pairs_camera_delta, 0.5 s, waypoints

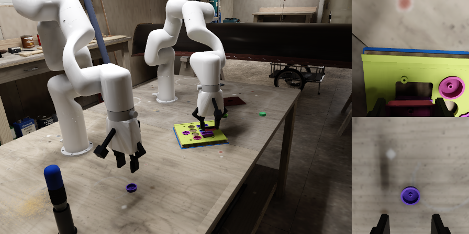R -146 136 842, 4 92 39, -85 -17 50, 45. L 140 30 1153, 3 92 39, -98 12 -18, 52. Camera 555, -4 -92 -39

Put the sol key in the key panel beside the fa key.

R: position x=+0 y=+0 z=+0 | L: position x=-4 y=+17 z=-1 rotation rx=-0.3 ry=+2.3 rz=+0.7 grip=-10
